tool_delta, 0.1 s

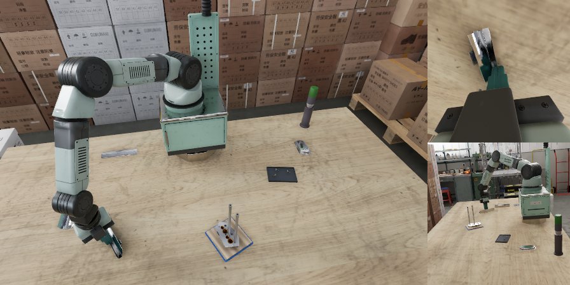R -356 784 441, 10 99 8, -78 13 -62, 0. Camera 800, -1 65 76, 100 1 0

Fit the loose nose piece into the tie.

R500502500516500500501
